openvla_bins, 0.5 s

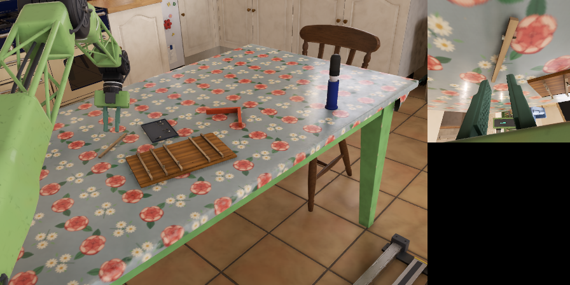R -348 -34 1286, -1 100 -9, 100 2 8, 26. Base. Camera 633, -7 -86 -50

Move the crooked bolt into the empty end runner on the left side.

129 123 138 157 64 109 64 128 128 128
